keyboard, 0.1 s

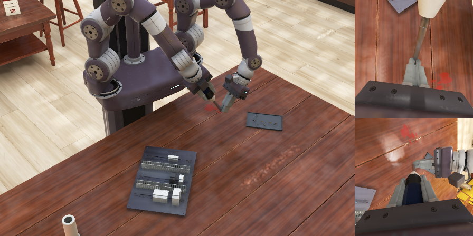R 122 1010 1368, 46 84 28, 72 -54 45, 33. L 195 1123 1417, -45 85 -28, -53 0 85, 2. Base. Camera 1218, 0 64 77, 100 -1 0

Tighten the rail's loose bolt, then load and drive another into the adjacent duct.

R> f1 x32 L> x2
